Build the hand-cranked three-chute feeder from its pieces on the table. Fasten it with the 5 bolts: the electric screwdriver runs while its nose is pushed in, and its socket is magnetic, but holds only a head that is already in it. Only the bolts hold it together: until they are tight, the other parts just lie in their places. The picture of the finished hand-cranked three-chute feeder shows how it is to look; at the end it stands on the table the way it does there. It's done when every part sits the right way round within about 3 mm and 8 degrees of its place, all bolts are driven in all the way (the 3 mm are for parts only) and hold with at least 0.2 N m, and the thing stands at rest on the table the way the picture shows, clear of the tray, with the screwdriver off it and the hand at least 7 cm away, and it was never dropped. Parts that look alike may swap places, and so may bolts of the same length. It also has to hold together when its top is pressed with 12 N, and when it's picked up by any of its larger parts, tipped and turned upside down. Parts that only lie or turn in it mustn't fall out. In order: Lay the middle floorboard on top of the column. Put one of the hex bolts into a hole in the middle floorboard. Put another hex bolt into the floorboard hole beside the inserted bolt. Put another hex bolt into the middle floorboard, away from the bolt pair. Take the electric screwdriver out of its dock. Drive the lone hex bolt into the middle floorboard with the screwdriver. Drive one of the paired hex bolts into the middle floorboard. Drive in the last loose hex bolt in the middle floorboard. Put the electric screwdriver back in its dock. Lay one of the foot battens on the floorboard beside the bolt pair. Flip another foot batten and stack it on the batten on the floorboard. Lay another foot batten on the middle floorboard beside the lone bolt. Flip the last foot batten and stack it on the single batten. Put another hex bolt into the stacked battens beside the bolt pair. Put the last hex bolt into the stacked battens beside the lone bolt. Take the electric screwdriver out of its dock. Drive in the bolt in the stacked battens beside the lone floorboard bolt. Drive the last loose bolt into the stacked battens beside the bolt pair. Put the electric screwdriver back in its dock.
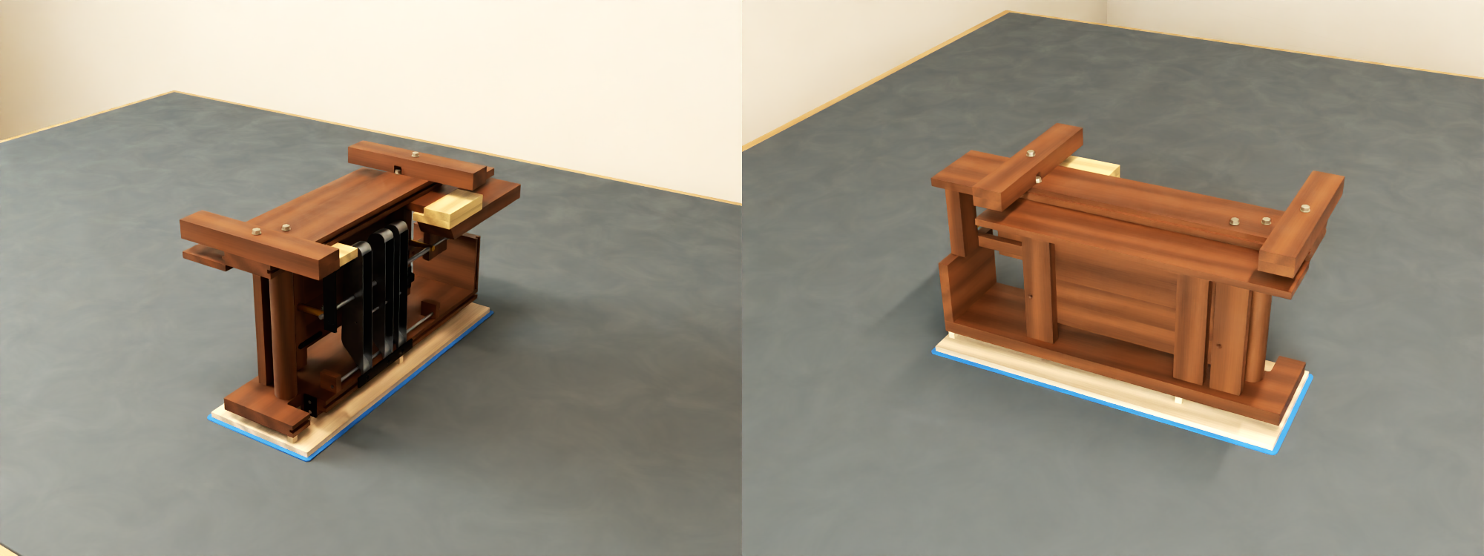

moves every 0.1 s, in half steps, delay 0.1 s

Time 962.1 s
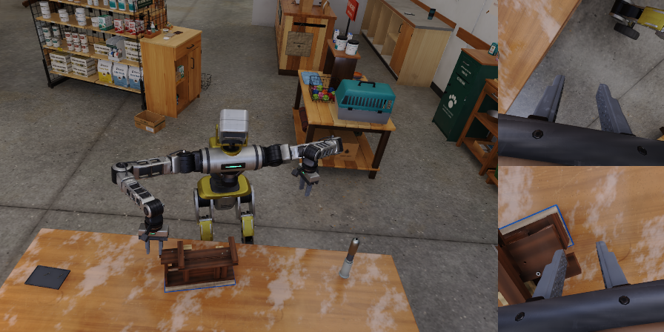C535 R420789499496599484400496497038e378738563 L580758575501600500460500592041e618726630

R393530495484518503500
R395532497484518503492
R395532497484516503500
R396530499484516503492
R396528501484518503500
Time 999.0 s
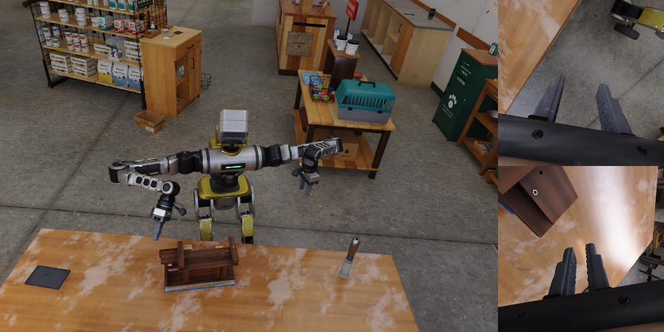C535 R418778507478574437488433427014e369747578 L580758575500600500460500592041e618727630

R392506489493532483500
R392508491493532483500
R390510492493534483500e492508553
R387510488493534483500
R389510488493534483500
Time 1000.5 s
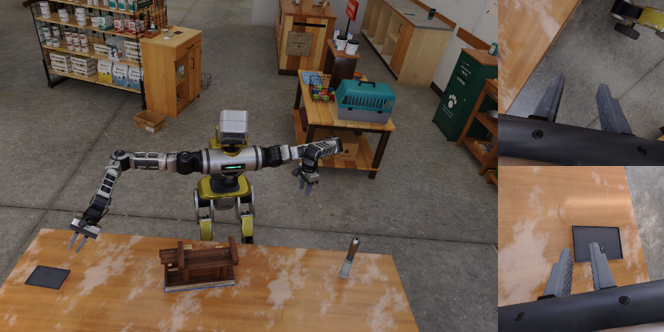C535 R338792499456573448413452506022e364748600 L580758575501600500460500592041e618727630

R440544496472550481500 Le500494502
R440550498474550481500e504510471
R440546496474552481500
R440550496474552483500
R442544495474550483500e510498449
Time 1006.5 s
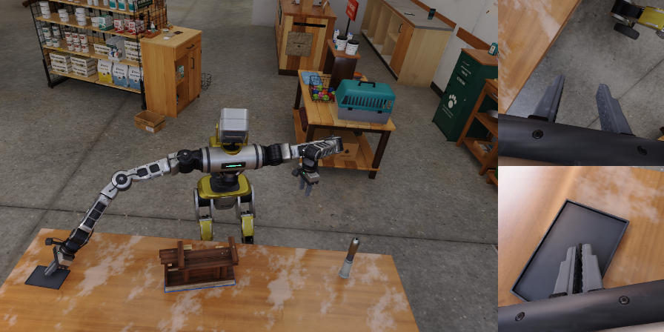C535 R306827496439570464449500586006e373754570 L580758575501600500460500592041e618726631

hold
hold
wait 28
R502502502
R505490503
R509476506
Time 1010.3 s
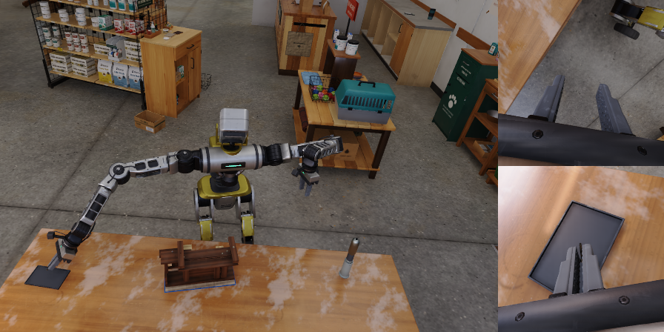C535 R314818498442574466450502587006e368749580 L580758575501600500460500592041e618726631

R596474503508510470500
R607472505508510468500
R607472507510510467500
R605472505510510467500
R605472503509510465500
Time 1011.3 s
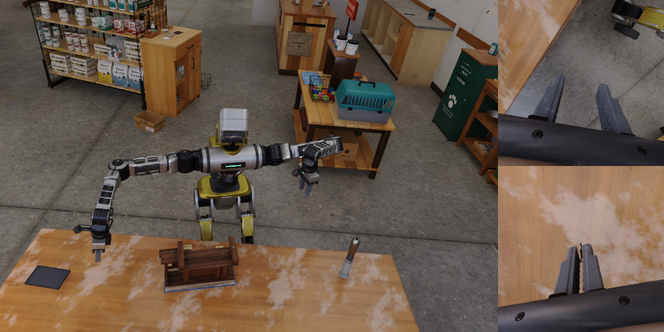C535 R366802499486598485470511595006e368747580 L580758575501600500460500592041e618726631

R612468500509510465500
R610468498508510468500e509490476
R607466497508510468500
R610464498507510466500
R608464501510510467500
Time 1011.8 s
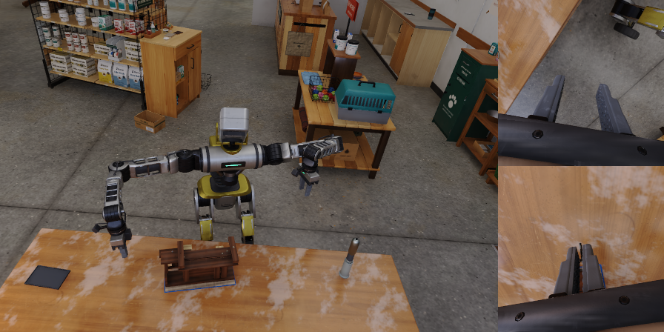C535 R395793499515599492483510598006e371745573 L580758575501600500460500592041e619725631

R608462501510510467500e512492477
R608462501508510468500 Le500504498
R608462499508510468500e512492479
R608462499508510468500 Le498504498
R604460499508510468500e514490479
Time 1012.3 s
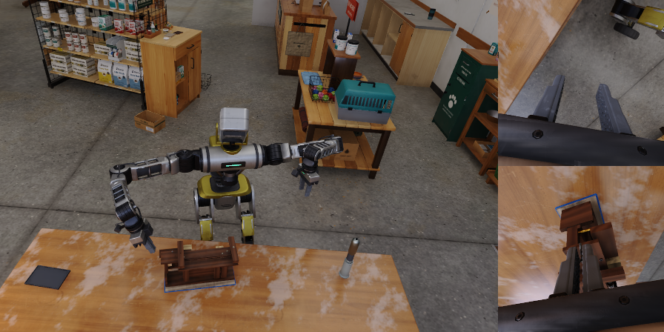C535 R428781499546589497496505600006e375744566 L580757575501600500460500592041e619725631

R590466500508508470500 Le498506500
R571472500505506476500e509490486
R549494500503504485500 Le500506498
R525512501500502492500e502496500
R507532503
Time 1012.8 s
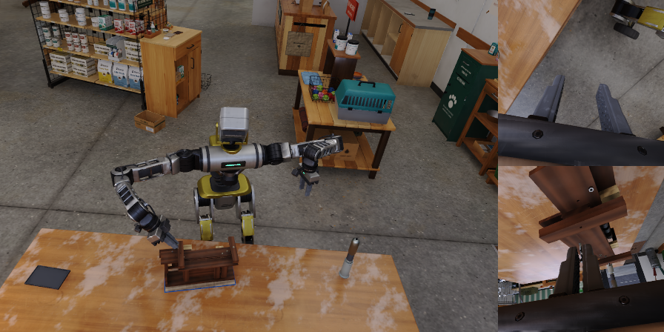C535 R447776499563578499503500600006e377744562 L580758575501600500460500592041e619726631

R500524500
R500522502
hold
hold
hold
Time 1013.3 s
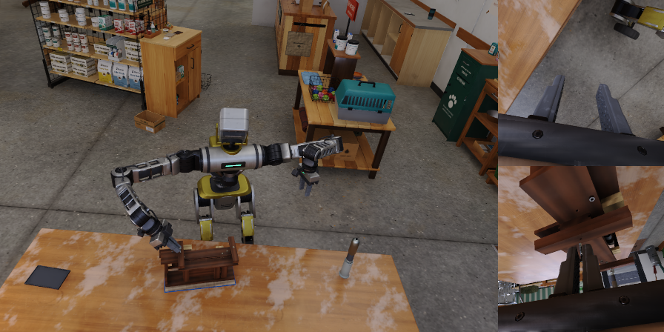C535 R448781499564577498503500600006e377744563 L580758575501600500460500592041e619725631

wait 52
R500502500498500500500
R500504502496500501500
R502504502496500501500
R502504502496500501500
R500506500
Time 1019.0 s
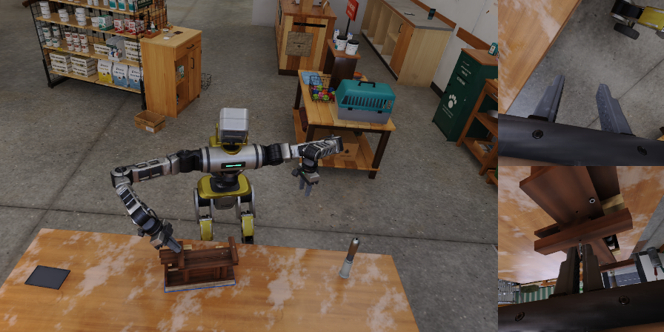C535 R448781499563577497503502600006e377744563 L580758575501600500460500592041e619725631

R498506500498500500500
R500504500
R500504500
R500504500
R500506500
hold
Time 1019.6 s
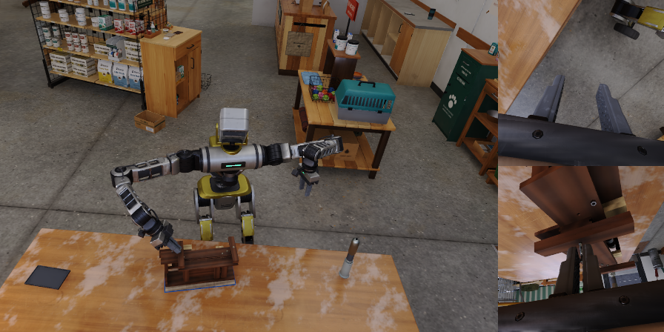C535 R448782499563577495503504600006e376744564 L580758575501600500460500592041e619725631

hold
hold
hold
hold
hold
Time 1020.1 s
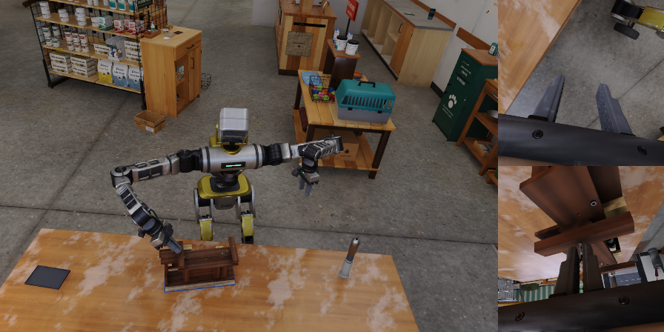C535 R448782499563577495503504600006e376744564 L580758575501600500460500592041e619725631

hold
hold
hold
hold
hold
hold
hold
hold
R498506500
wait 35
R498506502
hold
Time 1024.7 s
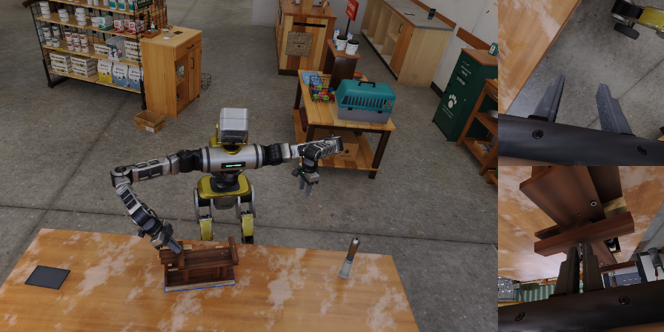C535 R448782499564577495503504600006e376745564 L580758575501600500460500592041e619725631

hold
R500500502
hold
R500498500
hold
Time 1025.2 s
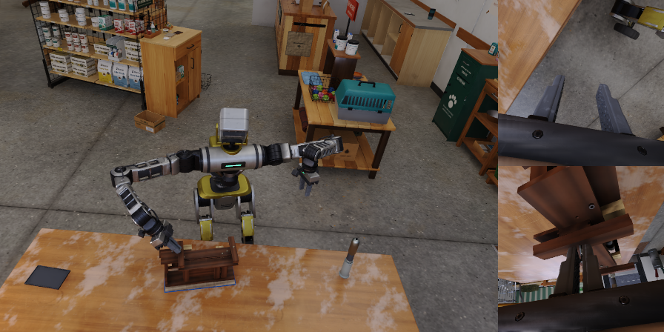C535 R448783500563578495503504600006e376745564 L580758575501600500460500592041e619725631

hold
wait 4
R498502500
R498506500
R500506500
R500506500
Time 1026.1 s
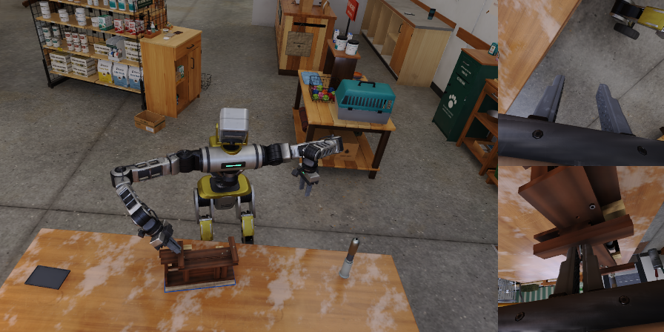C535 R448784500563577495503504600006e376745564 L580758575501600500460500592041e619725631

hold
hold
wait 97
R500500500500500500514
R500500500500500500508
hold
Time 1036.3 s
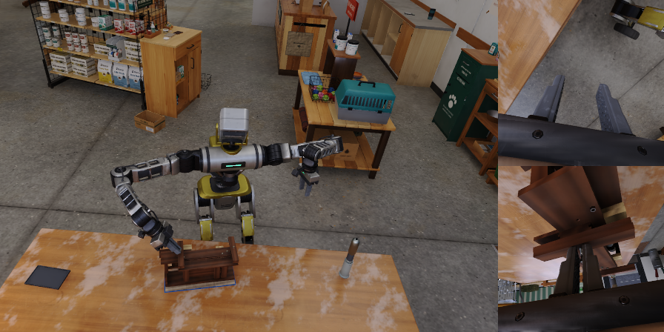C535 R448784500563577495503504600020e376745564 L580758575501600500460500592041e619725631

hold
hold
R498492500
R494482501
R490472500
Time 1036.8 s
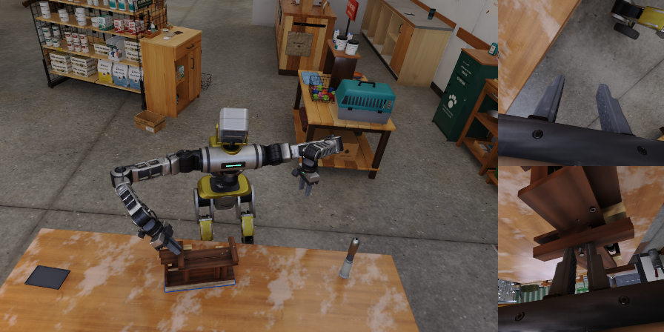C535 R448783500563577496503503600014e376745565 L580758575501600500460500592041e619725631

R488466500
R492470500
R496478499
R500480498
R502480500
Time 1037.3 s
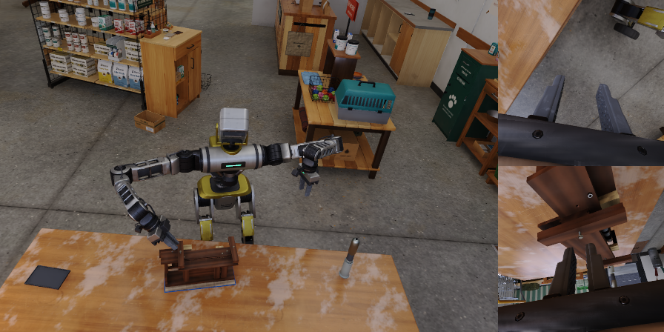C535 R445776500563577495503504600014e376743565 L580758575501600500460500592041e619725631

R500482500
R498486500
R498492500
hold
hold
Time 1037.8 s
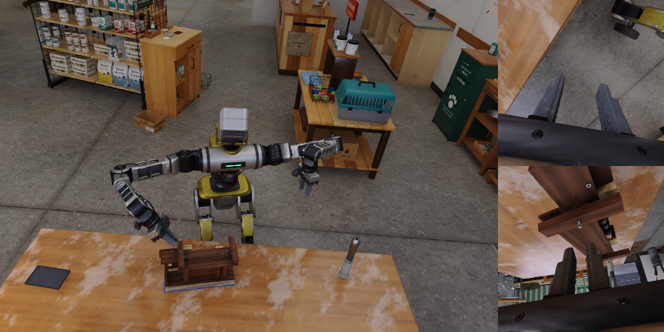C535 R445772500563578495503504600014e376743565 L580758575501600500460500592041e619725631

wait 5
R500498500
R500492500 L500494500
R500480500e500478502 L500480500e500482500
R500468500e498462502 L500466500e500466500
R500454500e498450502 L500456500e500452500
R500448500e500446500 L500448500e500444500
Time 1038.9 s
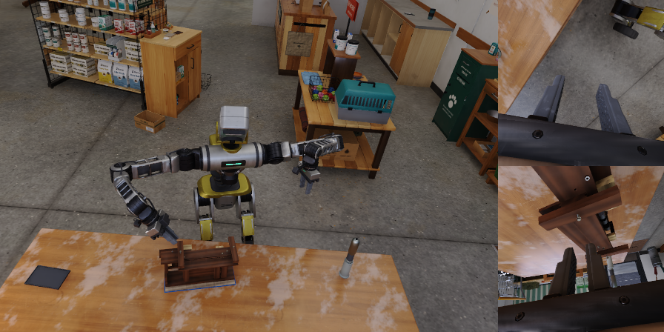C535 R445767500563577495503504600014e376736565 L580752575501600500460500592041e618719631

R500438500e500438500 L500438500e500438500
R500436500e498434500 L500434500e502434500
R500434500e498434500 L500436500e504432499
R500440500e498438500 L500440500e506434499
R500446500e498446498 L500446500e509440496
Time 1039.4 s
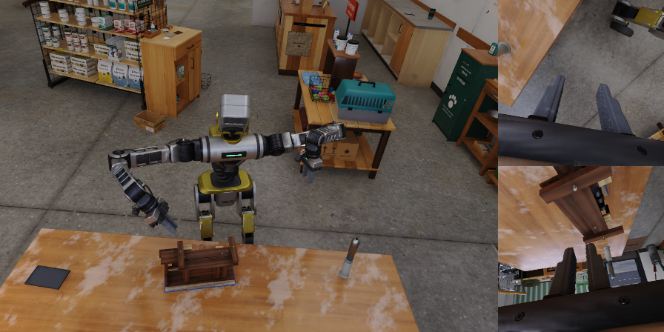C535 R445751500563577495503504600014e376722565 L580737575501600500460500592041e617706631

R500456500e498456498 L500456500e511450496
R502470500e496468499 L500470500e511462496
R500484500 L500484500e512478498
Re498494500
R500500500
